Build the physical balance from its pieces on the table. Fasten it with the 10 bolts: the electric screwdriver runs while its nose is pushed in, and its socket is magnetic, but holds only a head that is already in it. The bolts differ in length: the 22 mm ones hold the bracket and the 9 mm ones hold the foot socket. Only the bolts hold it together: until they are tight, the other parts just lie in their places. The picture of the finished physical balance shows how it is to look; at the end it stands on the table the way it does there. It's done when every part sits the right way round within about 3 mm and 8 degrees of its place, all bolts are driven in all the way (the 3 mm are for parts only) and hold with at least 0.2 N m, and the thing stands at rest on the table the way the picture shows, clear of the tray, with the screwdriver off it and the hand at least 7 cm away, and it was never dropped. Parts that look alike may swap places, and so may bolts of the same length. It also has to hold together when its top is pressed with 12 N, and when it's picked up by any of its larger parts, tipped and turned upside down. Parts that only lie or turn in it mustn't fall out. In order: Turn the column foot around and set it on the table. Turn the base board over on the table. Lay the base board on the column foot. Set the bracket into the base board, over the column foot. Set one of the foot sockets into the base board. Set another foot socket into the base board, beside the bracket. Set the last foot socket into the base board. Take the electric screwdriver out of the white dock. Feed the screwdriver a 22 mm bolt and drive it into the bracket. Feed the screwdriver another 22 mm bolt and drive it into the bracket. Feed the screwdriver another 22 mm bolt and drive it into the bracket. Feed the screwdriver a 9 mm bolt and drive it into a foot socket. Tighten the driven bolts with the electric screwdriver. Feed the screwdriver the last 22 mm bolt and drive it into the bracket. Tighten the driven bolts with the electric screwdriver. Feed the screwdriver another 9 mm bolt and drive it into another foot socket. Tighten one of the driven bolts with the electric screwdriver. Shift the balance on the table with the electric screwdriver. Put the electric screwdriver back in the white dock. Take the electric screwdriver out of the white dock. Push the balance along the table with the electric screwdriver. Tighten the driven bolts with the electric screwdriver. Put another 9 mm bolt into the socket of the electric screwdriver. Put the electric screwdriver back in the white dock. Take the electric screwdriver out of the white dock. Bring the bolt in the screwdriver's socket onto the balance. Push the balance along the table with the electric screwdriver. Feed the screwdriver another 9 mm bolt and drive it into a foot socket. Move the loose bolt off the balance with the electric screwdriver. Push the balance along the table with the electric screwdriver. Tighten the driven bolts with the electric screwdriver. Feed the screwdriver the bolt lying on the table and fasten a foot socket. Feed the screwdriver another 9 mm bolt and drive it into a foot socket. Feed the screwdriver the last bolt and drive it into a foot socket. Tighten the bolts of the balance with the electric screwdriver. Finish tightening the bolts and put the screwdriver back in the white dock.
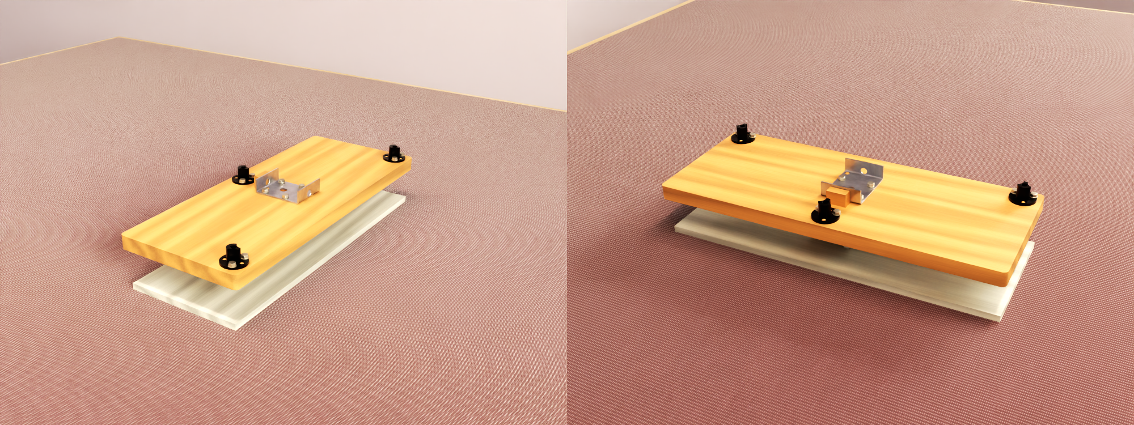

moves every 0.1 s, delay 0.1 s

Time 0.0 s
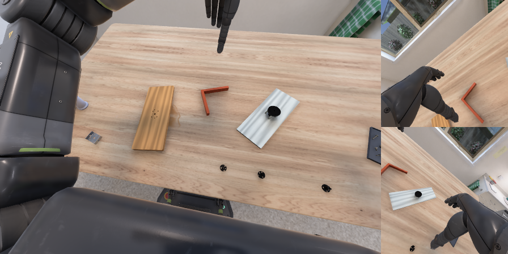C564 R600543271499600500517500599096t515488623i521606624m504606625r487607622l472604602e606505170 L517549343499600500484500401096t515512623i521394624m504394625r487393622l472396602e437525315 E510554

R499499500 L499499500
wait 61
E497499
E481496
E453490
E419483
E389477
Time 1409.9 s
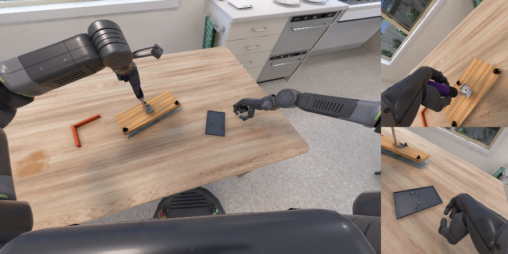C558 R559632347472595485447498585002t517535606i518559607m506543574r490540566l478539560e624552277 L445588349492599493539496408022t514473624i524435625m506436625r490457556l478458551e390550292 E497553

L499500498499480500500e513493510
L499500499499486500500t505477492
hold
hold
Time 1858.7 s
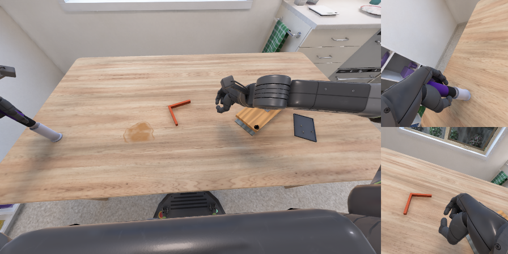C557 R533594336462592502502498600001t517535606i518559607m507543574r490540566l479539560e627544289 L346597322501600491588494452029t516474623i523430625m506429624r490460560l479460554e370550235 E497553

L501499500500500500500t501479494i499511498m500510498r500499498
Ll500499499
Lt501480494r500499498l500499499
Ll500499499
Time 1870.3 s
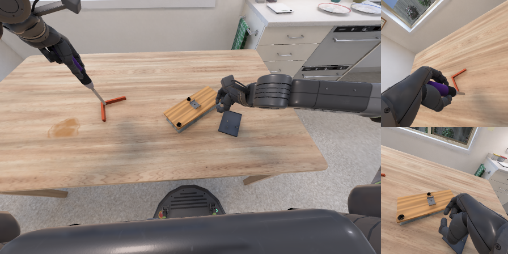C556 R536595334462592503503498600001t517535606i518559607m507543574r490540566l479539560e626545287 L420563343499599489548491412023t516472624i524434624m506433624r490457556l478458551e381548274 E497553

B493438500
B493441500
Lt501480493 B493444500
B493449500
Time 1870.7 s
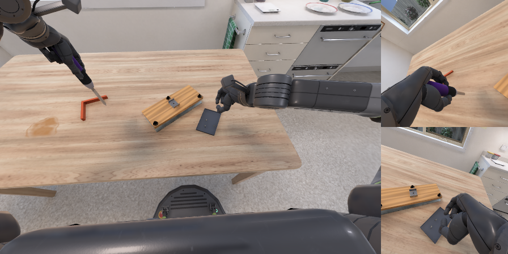C558 R532595333462592502502498600001t517535606i518559607m507543574r490540566l479539560e626545285 L416564341499599489548491413023t516472623i524434624m506433624r490457556l478458551e381548271 E497553

B494454499
B495461499
B496467500
B497474500
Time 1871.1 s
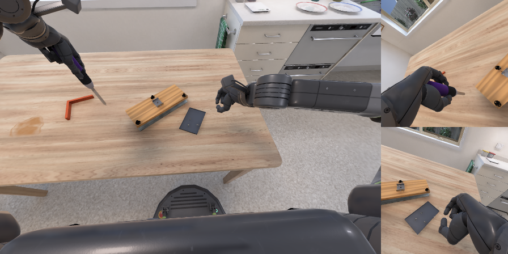C558 R527594335462592503503498600001t517535606i518559607m507543574r490540566l479539560e618543287 L411561344498599489547492412023t516472623i524434624m506433624r490457556l478458551e373546275 E497553

Lm500509497 B498480500
B499487500
hold
hold
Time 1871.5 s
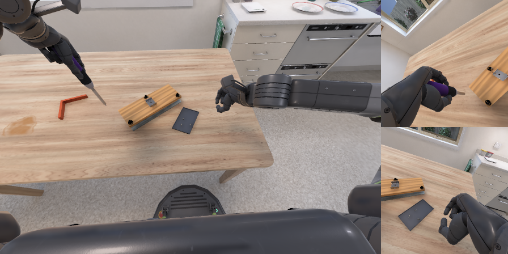C558 R526597335462592502502498600001t517535606i518559607m507543574r490540566l479539560e620546287 L411565342498599489549491413023t516472623i524434624m506433624r490457556l478458551e375549272 E497553

hold
hold
hold
hold
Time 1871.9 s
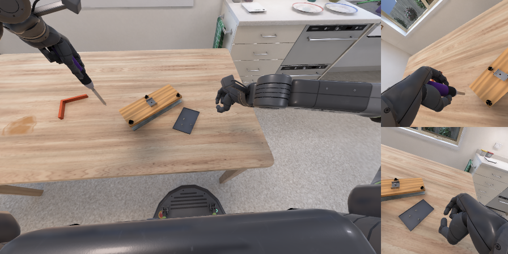C558 R526597335462592502502498600001t517535606i518559607m507543574r490540566l479539560e621546287 L411565342499599489548491413023t516472623i524434624m506433624r490457556l478458551e376549272 E497553

hold
Li498509498
hold
hold
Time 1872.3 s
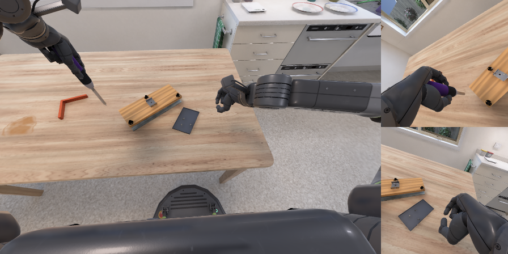C558 R526597335462592502502498600001t517535606i518559607m507543574r490540566l479539560e620546287 L410565342499599489548491413023t516472623i523433625m506433624r490457556l478458551e376549272 E497553

hold
hold
hold
L502498500
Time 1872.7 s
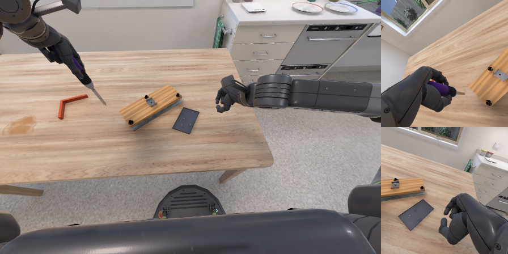C558 R526597335462592502502498600001t517535606i518559607m507543574r490540566l479539560e620546287 L410565342499599489548491413023t516472623i523433625m506433624r490457556l478458551e376549272 E497553

L506500503500501500500
L513502509501503500500
L521506516502506500500
L528508522502507500500
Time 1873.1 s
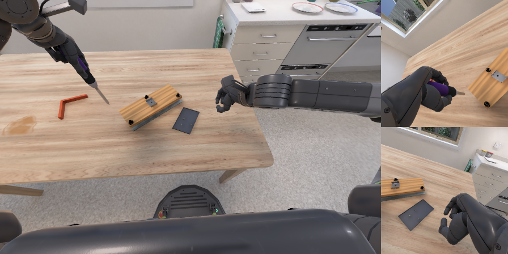C558 R526597335462592502502498600001t517535606i518559607m507543574r490540566l479539560e621546287 L415566346498600490545492411023t516472623i523433625m506433624r490457556l478458551e378550276 E497553

L534511526502508499500
L537512529503509499500
L538513530503510500500
L537513529503509500500
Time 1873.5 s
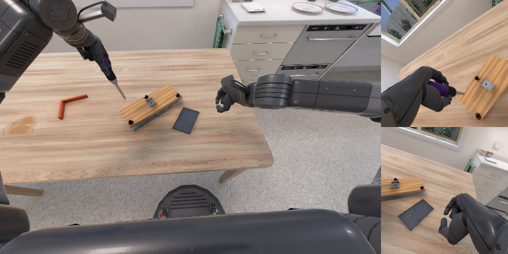C558 R526597334462592502502498600001t517535606i518559607m507543574r490540566l479539560e620546287 L429572358498600493533494406023t516472623i523433625m506433624r490457556l478458551e386553285 E497553

L533514526503508499500
L526514520502506499500e516505513
L518513513502505499500
L510510507
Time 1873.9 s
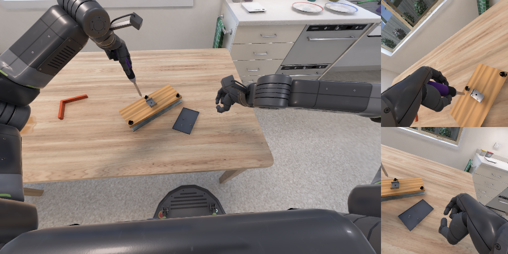C558 R526597334462592502502498600001t517535606i518559607m507543574r490540566l479539560e620546287 L440578367498600496524496403023t516472623i523433625m506433624r490457556l478458551e393555291 E497553

L503508502501501500500
L500503500
L500500499
hold
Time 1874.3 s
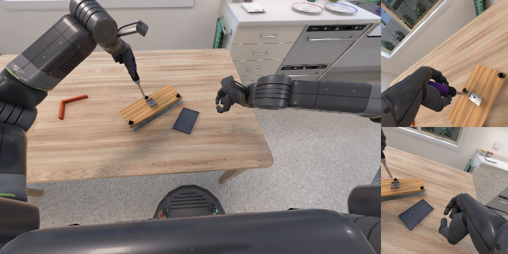C558 R526597335462592502502498600001t517535606i518559607m507543574r490540566l479539560e620547287 L441581368498600496524497403023t516472623i523433625m506433624r490457556l478458551e394557292 E497553

hold
hold
hold
hold
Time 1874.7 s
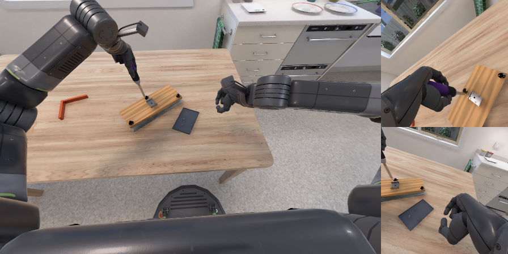C558 R526597335462592502502498600001t517535606i518559607m507543574r490540566l479539560e620546287 L441582368498600496524497403023t516472623i523433625m506433624r490457556l478458551e394557292 E497553

hold
hold
hold
hold
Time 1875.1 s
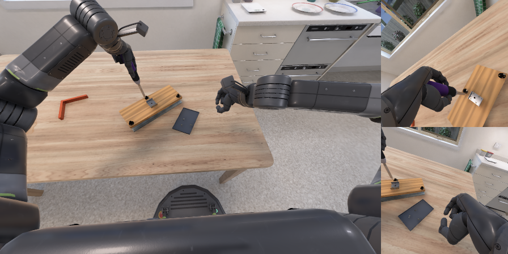C558 R526597335462592502502498600001t517535606i518559607m507543574r490540566l479539560e620546287 L441582368498600496524497403023t516472623i523433625m506433624r490457556l478458551e394557292 E497553

hold
hold
hold
hold
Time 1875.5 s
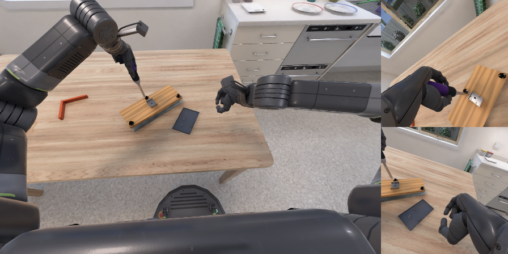C558 R526597335462592502502498600001t517535606i518559607m507543574r490540566l479539560e620546287 L441582368498600496524497403023t516472623i523433625m506433624r490457556l478458551e394557292 E497553

hold
hold
hold
hold
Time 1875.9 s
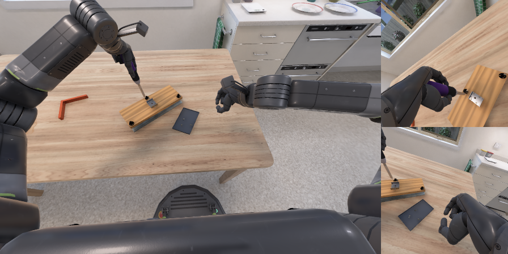C558 R526597335462592502502498600001t517535606i518559607m507543574r490540566l479539560e620546287 L441582368498600496524497403023t516472623i523433625m506433624r490457556l478458551e394557292 E497553

hold
hold
Lm500509496
hold
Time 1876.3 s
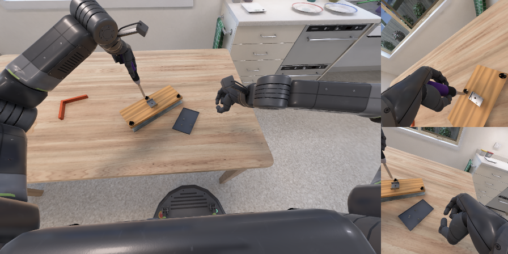C558 R526597335462592502502498600001t517535606i518559607m507543574r490540566l479539560e620546287 L441582368498600496524497403023t516472623i523433625m506433624r490457556l478458551e394557292 E497553

hold
hold
hold
hold
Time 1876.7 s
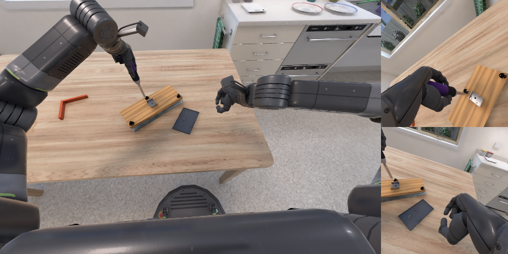C558 R526597335462592502502498600001t517535606i518559607m507543574r490540566l479539560e620546287 L441582368498600496524497403023t516472623i523433625m506433624r490457556l478458551e394557292 E497553

hold
hold
hold
hold
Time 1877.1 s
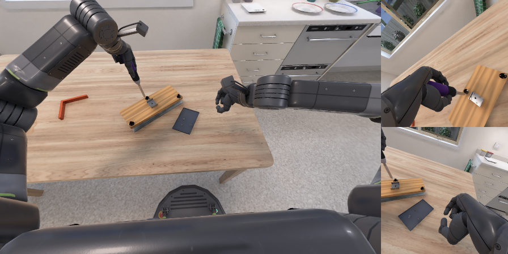C558 R526597335462592502502498600001t517535606i518559607m507543574r490540566l479539560e620546287 L441582368498600496524497403023t516472623i523433625m506433624r490457556l478458551e394557292 E497553

hold
hold
hold
hold
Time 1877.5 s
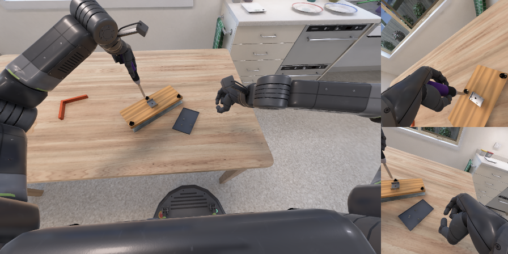C558 R526597335462592502502498600001t517535606i518559607m507543574r490540566l479539560e620546287 L441582368498600496524497403023t516472623i523433625m506433624r490457556l478458551e394557292 E497553

hold
hold
hold
hold
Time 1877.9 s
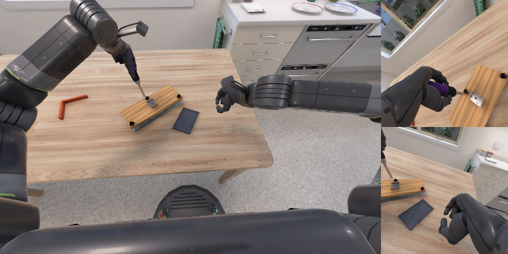C558 R526597335462592502502498600001t517535606i518559607m507543574r490540566l479539560e620546287 L441582368498600496524497403023t516472623i523433625m506433624r490457556l478458551e394557292 E497553

hold
hold
hold
hold
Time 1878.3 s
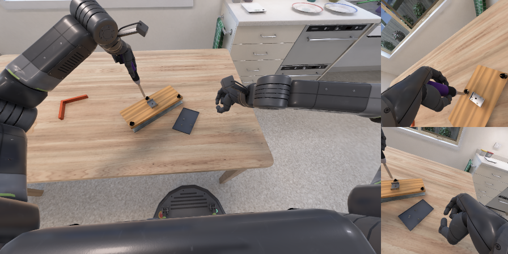C558 R526597335462592502502498600001t517535606i518559607m507543574r490540566l479539560e620546287 L441582368498600496524497403023t516472623i523433625m506433624r490457556l478458551e394557292 E497553

hold
hold
hold
hold
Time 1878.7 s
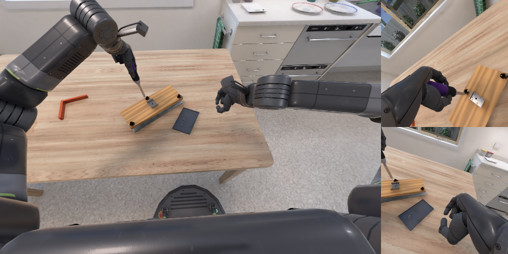C558 R526597335462592502502498600001t517535606i518559607m507543574r490540566l479539560e620546287 L441582368498600496524497403023t516472623i523433625m506433624r490457556l478458551e394557292 E497553

Lt500480494
hold
hold
hold
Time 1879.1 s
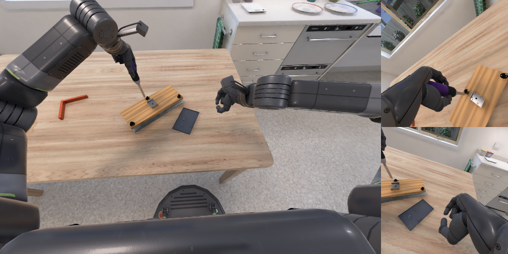C558 R526597335462592502502498600001t517535606i518559607m507543574r490540566l479539560e620546287 L441582368498600496524497403023t516472624i523434625m506433624r490457556l478458551e394557292 E497553

hold
hold
hold
hold
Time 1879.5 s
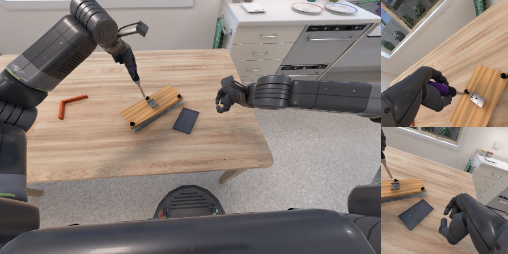C558 R526597335462592502502498600001t517535606i518559607m507543574r490540566l479539560e620546287 L441582368498600496524497403023t516472624i523434625m506433624r490457556l478458551e394557292 E497553

L502498498
L504499498
L505502498
L505504497
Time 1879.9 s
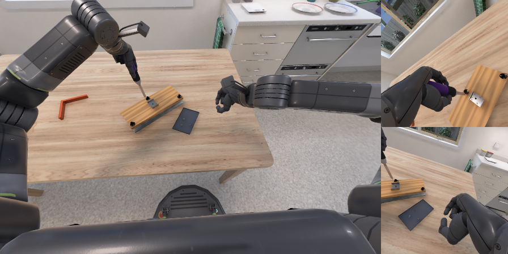C558 R526597335462592502502498600001t517535606i518559607m507543574r490540566l479539560e620546287 L442582368498600497524497403023t516472624i523434625m506433624r490457556l478458551e394557292 E497553

L504505497
L502504498
hold
hold
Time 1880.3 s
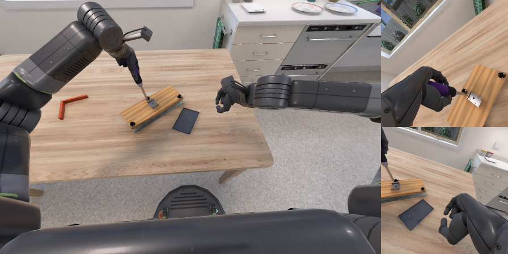C558 R526597335462592502502498600001t517535606i518559607m507543574r490540566l479539560e620546287 L443585367498600496524497403023t516472624i523434625m506433624r490457556l478458551e394559292 E497553

Lt501480493
hold
hold
Lm500509497
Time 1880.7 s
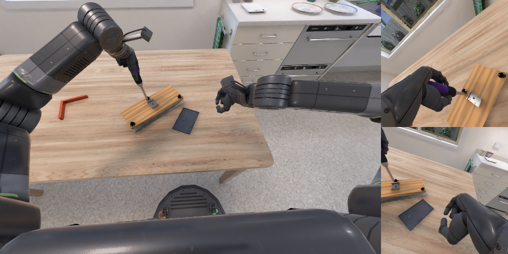C558 R526597335462592502502498600001t517535606i518559607m507543574r490540566l479539560e620546287 L443585367498600496524497403023t516472623i523434625m506433624r490457556l478458551e394559292 E497553

hold
hold
hold
hold
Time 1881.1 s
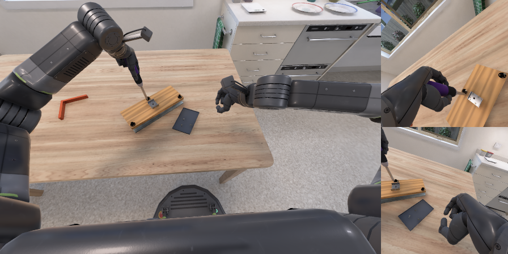C558 R526597335462592502502498600001t517535606i518559607m507543574r490540566l479539560e620546287 L443584367498600496524497403023t516472623i523434625m506433624r490457556l478458551e394559292 E497553

hold
hold
hold
hold
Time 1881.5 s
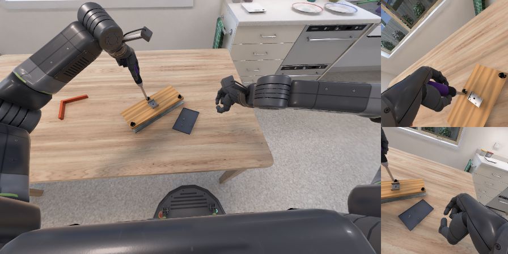C558 R526597335462592502502498600001t517535606i518559607m507543574r490540566l479539560e620546287 L443584367498600496524497403023t516472623i523434625m506433624r490457556l478458551e394559292 E497553

hold
hold
hold
hold
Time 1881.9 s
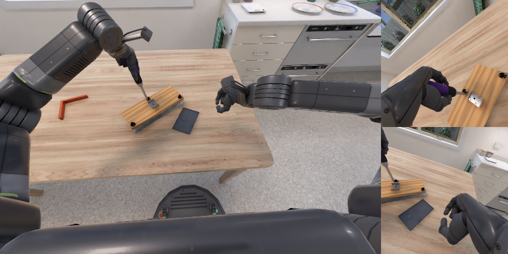C558 R526597335462592502502498600001t517535606i518559607m507543574r490540566l479539560e620546287 L443584367498600496524497403023t516472623i523434625m506433624r490457556l478458551e394559292 E497553

hold
hold
hold
hold
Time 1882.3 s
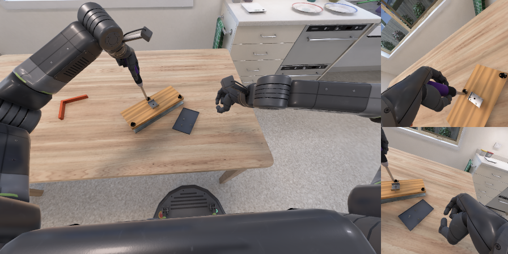C558 R526597335462592502502498600001t517535606i518559607m507543574r490540566l479539560e620546287 L443584367498600496524497403023t516472623i523434625m506433624r490457556l478458551e394559292 E497553

hold
hold
hold
hold
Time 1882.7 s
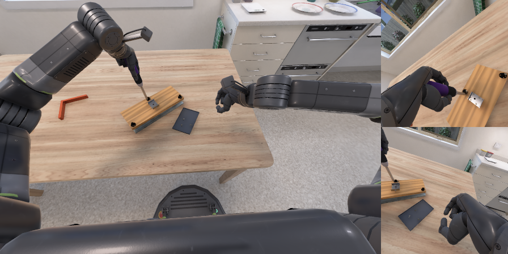C558 R526597335462592502502498600001t517535606i518559607m507543574r490540566l479539560e620546287 L443584367498600496524497403023t516472623i523434625m506433624r490457556l478458551e394559292 E497553

L500499499
hold
L501500500
L501501500
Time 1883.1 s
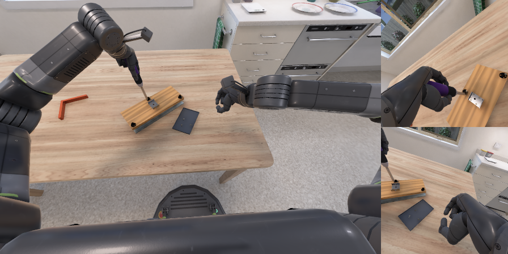C558 R526597335462592502502498600001t517535606i518559607m507543574r490540566l479539560e620546287 L443585367498600497524497403023t516472623i523434625m506433624r490457556l478458551e394559292 E497553

L501502499
L499501499
L499500499
L499500499
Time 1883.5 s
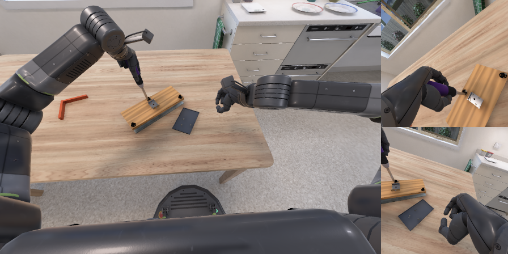C558 R526597335462592502502498600001t517535606i518559607m507543574r490540566l479539560e620546287 L443586367498600496524497403023t516472623i523434625m506433624r490457556l478458551e394560292 E497553

hold
hold
hold
hold
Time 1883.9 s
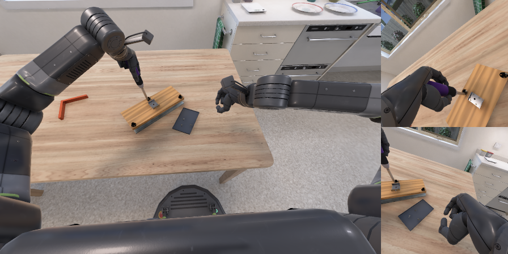C558 R526597335462592502502498600001t517535606i518559607m507543574r490540566l479539560e620546287 L443587367498600496524497403023t516472623i523434625m506433624r490457556l478458551e394560292 E497553

hold
hold
L501498498
L501499498
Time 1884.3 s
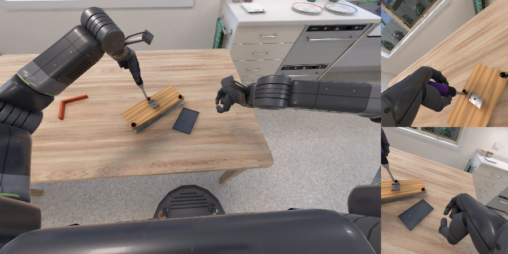C558 R526597335462592502502498600001t517535606i518559607m507543574r490540566l479539560e620546287 L443587367498600496524497403023t516472623i523434625m506433624r490457556l478458551e394560292 E497553

L501500498
L500501498
hold
hold
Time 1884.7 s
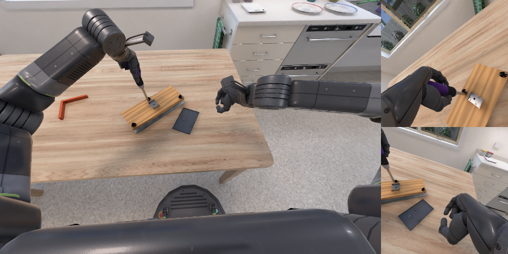C558 R526597335462592502502498600001t517535606i518559607m507543574r490540566l479539560e620546287 L443587367498600497524497403023t516472623i523433625m506433624r490457556l478458551e394560292 E497553

hold
hold
hold
L500499499t501476492i499511497m499511496
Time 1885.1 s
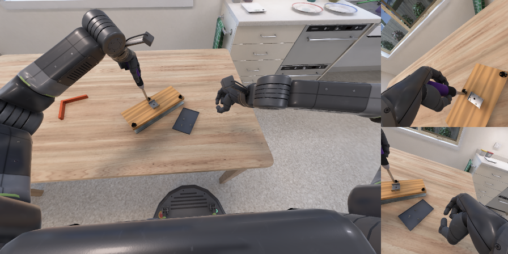C558 R526597335462592502502498600001t517535606i518559607m507543574r490540566l479539560e620546287 L443587367498600497524497403023t516472623i523433625m506433624r490457556l478458551e394560292 E497553

L500503498t502473490i499513496m499512495
L501508497
L500510497m500512495
L500510498
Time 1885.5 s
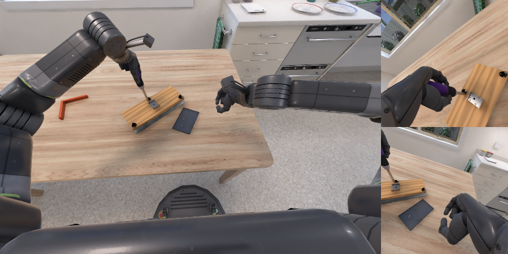C558 R526597335462592502502498600001t517535606i518559607m507543574r490540566l479539560e620547287 L443588367498600497524498403022t516471623i524434625m506434624r490457556l478458551e394561292 E497553

L500509499
Lt501473489
hold
Lt496474490
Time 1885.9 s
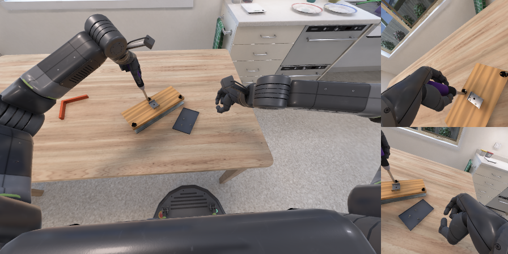C558 R526597335462592502502498600001t517535606i518559607m507543574r490540566l479539560e620547288 L443589367498600498524498403019t524469622i524434625m505434623r490457556l478458551e394561292 E497553

Lt486480493i498513496m501513495
Lt482486495i498515495m500518493
L498509497t481486495
Lt480484494
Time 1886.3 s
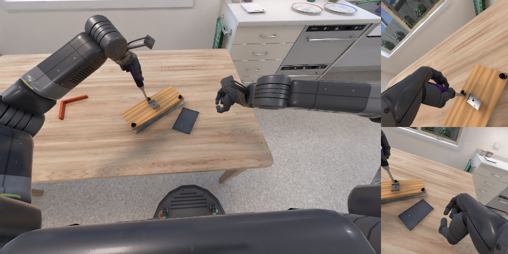C558 R526597335462592502502498600001t517535606i518559607m507543574r490540566l479539560e620547288 L444589368500600499524499403007t530460620i523439624m505436623r489458556l478458551e394562292 E497553

L498511496t479484493i498512496
Lt478483492
L497512496
Lm501518492
